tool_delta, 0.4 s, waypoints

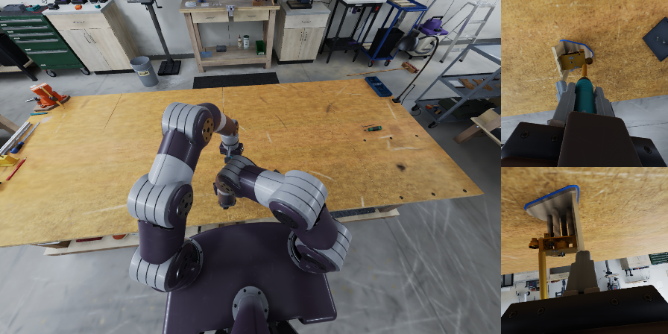R -148 779 423, -24 63 74, -95 -1 -30, 0. L -83 671 465, 0 100 0, 97 0 -26, 30. Base. Camera 908, 0 84 54, 100 0 0

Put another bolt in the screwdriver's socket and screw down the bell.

R503498501500502500500 L499502469499501501470 B500500500
